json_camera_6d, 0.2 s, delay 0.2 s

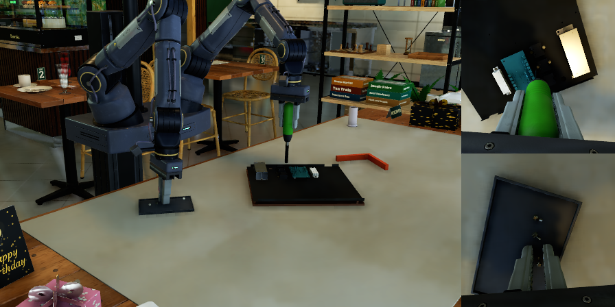R -186 126 1359, -8 96 26, -53 -26 81, 11. L 180 -94 1512, -2 96 29, -90 -14 42, 31. Base. Camera 546, 1 -95 -30
{"right": {"position": [-0.186, 0.126, 1.359], "rotation": [-0.842, 0.073, -0.534, -0.533, -0.260, 0.805], "gripper": 0.011}, "left": {"position": [0.180, -0.094, 1.512], "rotation": [-0.439, 0.255, -0.861, -0.898, -0.142, 0.416], "gripper": 0.031}, "base": [0.000, 0.000, 0.000]}

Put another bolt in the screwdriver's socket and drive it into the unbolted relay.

{"right": {"position": [-0.185, 0.126, 1.359], "rotation": [-0.842, 0.073, -0.534, -0.533, -0.260, 0.805], "gripper": 0.000}, "left": {"position": [0.179, -0.095, 1.513], "rotation": [-0.439, 0.255, -0.862, -0.898, -0.142, 0.416], "gripper": 0.000}, "base": [0.000, 0.000, 0.000]}
